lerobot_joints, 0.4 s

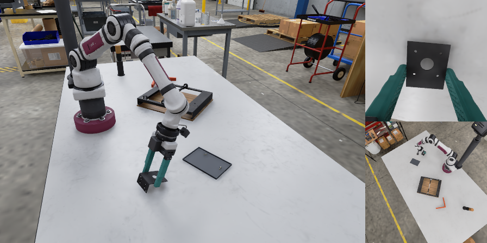R joints 60 55 81 -45 63 103, 152 -442 37, -37 -11 -92, 32 -95 -2, 57. Camera 53 -998 575, 29 81 -52, 94 -33 1
{"j1.pos": 59.8, "j2.pos": 54.7, "j3.pos": 80.7, "j4.pos": -44.9, "j5.pos": 62.6, "j6.pos": 102.9, "grip.pos": 71}

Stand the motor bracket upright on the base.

{"j1.pos": 58.7, "j2.pos": 49.6, "j3.pos": 82.5, "j4.pos": -32.6, "j5.pos": 68.6, "j6.pos": 86.4, "grip.pos": 65}
